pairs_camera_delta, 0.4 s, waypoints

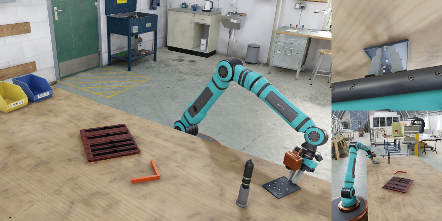R 581 315 1350, -37 90 23, 49 40 -77, 16. Base. Camera 858, 5 -90 -43

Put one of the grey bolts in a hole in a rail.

position x=+7 y=-5 z=+2 rotation rx=-11.7 ry=-9.0 rz=+17.8 grip=-3 | base forward=+0 left=+0 turn_left=+0.0
